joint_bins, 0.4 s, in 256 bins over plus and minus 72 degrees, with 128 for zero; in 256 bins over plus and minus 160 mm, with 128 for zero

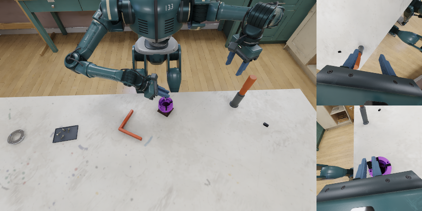R joints 59 36 -75 110 -89 45 -31, 400 44 113, -1 81 -59, 100 1 0, 15. L joints 99 67 -75 110 -78 111 -25, 397 322 277, -1 0 -100, -94 -34 1, 60. Torso joints 334. Base. Camera 881 -4 724, -56 0 -83, 3 100 -1

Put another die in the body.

127 128 128 128 127 127 128 0 128 128 128 128 128 128 128 139 128 128 128 128
